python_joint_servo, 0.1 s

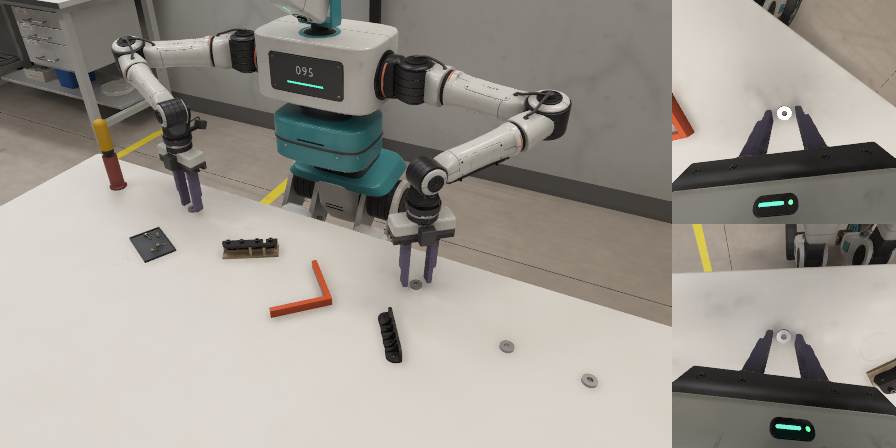R joints 90 64 -103 129 -98 79 -104, 343 -253 22, 0 0 -100, 18 98 0, 42. L joints 88 84 -100 120 -96 80 -103, 349 385 23, 0 0 -100, -64 76 0, 42. Torso joints 278. Base. Camera 1188 650 799, -71 -39 -59, -47 88 -2
right.servo_j([1.573, 1.125, -1.806, 2.247, -1.713, 1.385, -1.821])
right.gripper.move(0.042)
left.servo_j([1.532, 1.465, -1.741, 2.103, -1.679, 1.395, -1.793])
left.gripper.move(0.042)
torso.move(0.278)
base.move(0.000, 0.000, 0.000)

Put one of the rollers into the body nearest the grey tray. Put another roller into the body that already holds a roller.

right.servo_j([1.570, 1.124, -1.807, 2.246, -1.716, 1.383, -1.820])
left.servo_j([1.529, 1.465, -1.742, 2.102, -1.681, 1.392, -1.793])
